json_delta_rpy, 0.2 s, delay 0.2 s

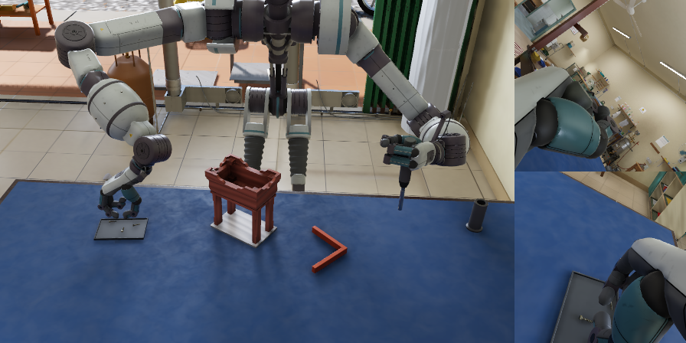R 645 -434 806, 11 3 -99, -8 -100 -4, 2, tips 24 42 133, 27 75 136, 9 54 93. L 668 282 1098, -6 -100 6, -99 5 -15, 0, tips 46 -80 126, 29 -52 80, 7 -50 80. Base. Camera 1868 71 1803, -83 -7 -55, -8 100 0

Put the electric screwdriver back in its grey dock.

{"left": {"position": {"x": -8.8, "y": 28.9, "z": 1.1}, "rotation": {"roll": -0.3, "pitch": 0.1, "yaw": 2.2}, "middle": {"middle_x": 1.1, "middle_y": 0.1, "middle_z": 0.0}}}
